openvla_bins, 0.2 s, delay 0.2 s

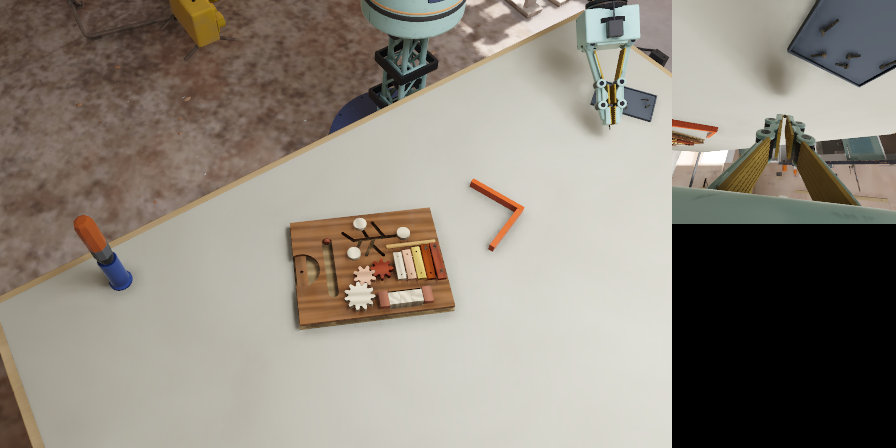R 646 -255 1399, 7 100 6, 99 -6 -12, 6. Base. Camera 1103, -1 -55 -83

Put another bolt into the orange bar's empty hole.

110 140 118 142 148 141 7 128 128 128
